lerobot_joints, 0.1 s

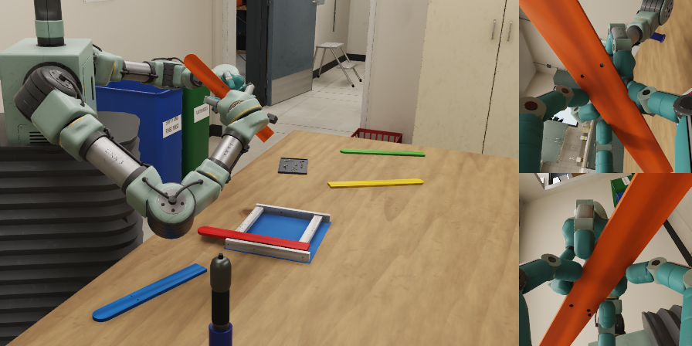R joints 49 33 -36 109 -80 66 -17, 454 3 1068, -8 99 -8, -70 -11 -70, 46, tips 0 -33 135, 26 16 134, -25 16 134. L joints 71 48 -73 110 -31 37 138, 466 11 1082, 0 -100 1, -71 0 -71, 42, tips 0 34 146, 22 -15 145, -23 -15 145. Torso joints 310. Base. Camera 303 -1504 1421, 14 93 -34, 99 -15 2
{"right_j1.pos": 49.3, "right_j2.pos": 32.7, "right_j3.pos": -36.2, "right_j4.pos": 108.6, "right_j5.pos": -80.2, "right_j6.pos": 66.1, "right_j7.pos": -16.7, "right_grip.pos": 33, "right_thumb_x.pos": 0.0, "right_thumb_y.pos": -33.4, "right_thumb_z.pos": 134.6, "right_index_x.pos": 25.5, "right_index_y.pos": 16.2, "right_index_z.pos": 134.4, "right_middle_x.pos": -24.8, "right_middle_y.pos": 16.5, "right_middle_z.pos": 134.0, "left_j1.pos": 71.0, "left_j2.pos": 48.0, "left_j3.pos": -72.8, "left_j4.pos": 109.6, "left_j5.pos": -30.9, "left_j6.pos": 36.6, "left_j7.pos": 137.6, "left_grip.pos": 30, "left_thumb_x.pos": 0.0, "left_thumb_y.pos": 34.3, "left_thumb_z.pos": 146.3, "left_index_x.pos": 22.0, "left_index_y.pos": -14.7, "left_index_z.pos": 144.6, "left_middle_x.pos": -22.6, "left_middle_y.pos": -14.7, "left_middle_z.pos": 144.7, "t1.pos": 309.8, "forward.pos": 0.0, "left.pos": 0.0, "turn_left.pos": 0.0}

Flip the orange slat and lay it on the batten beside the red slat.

{"right_j1.pos": 49.3, "right_j2.pos": 32.7, "right_j3.pos": -36.2, "right_j4.pos": 108.6, "right_j5.pos": -80.2, "right_j6.pos": 66.1, "right_j7.pos": -16.7, "right_grip.pos": 22, "right_thumb_x.pos": 0.0, "right_thumb_y.pos": -30.4, "right_thumb_z.pos": 133.0, "right_index_x.pos": 25.1, "right_index_y.pos": 14.6, "right_index_z.pos": 134.1, "right_middle_x.pos": -25.1, "right_middle_y.pos": 14.3, "right_middle_z.pos": 133.7, "left_j1.pos": 70.9, "left_j2.pos": 48.0, "left_j3.pos": -72.8, "left_j4.pos": 109.6, "left_j5.pos": -30.9, "left_j6.pos": 36.5, "left_j7.pos": 137.6, "left_grip.pos": 19, "left_thumb_x.pos": 0.0, "left_thumb_y.pos": 22.8, "left_thumb_z.pos": 143.2, "left_index_x.pos": 20.9, "left_index_y.pos": -6.8, "left_index_z.pos": 142.7, "left_middle_x.pos": -22.5, "left_middle_y.pos": -6.7, "left_middle_z.pos": 143.5, "t1.pos": 309.8, "forward.pos": -0.1, "left.pos": -0.2, "turn_left.pos": 0.0}
